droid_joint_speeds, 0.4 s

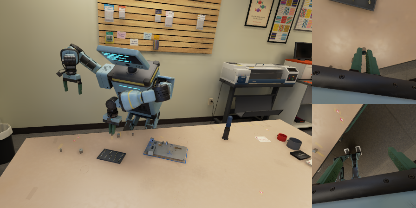R joints 10 128 36 116 126 -83 43, 415 -311 291, 0 0 -100, 0 -100 0, 110. L joints 135 17 -112 104 -81 67 -92, 462 28 81, 1 -5 -100, 10 -99 5, 11. Torso joints 351. Base. Camera 1358 619 731, -88 -29 -38, -34 94 7

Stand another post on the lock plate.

[0.01, 0.00, 0.00, 0.00, 0.01, -0.01, 0.00, 0.00, 0.14, 0.76, -0.08, 0.47, -0.05, -0.05, -0.28, 0.94, -0.003, 0.000, 0.000, 0.000]
